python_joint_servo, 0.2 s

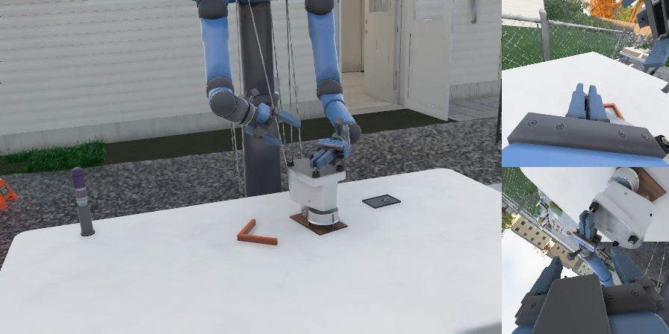R joints 10 37 61 61 -104 39, 636 -123 1091, -3 86 -50, -59 -42 -69, 94. L joints -10 20 60 83 -42 88, 668 -40 991, 59 -78 -20, -80 -60 0, 11. Torso joints 793. Base. Camera 2085 -599 1480, -92 23 -31, 26 96 -6
right.servo_j([0.176, 0.652, 1.073, 1.061, -1.816, 0.682])
right.gripper.move(0.094)
left.servo_j([-0.179, 0.347, 1.050, 1.453, -0.738, 1.541])
left.gripper.move(0.011)
torso.move(0.793)
base.move(0.000, 0.000, 0.000)

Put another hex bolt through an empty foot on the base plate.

left.servo_j([-0.179, 0.351, 1.036, 1.466, -0.737, 1.524])
left.gripper.move(0.000)
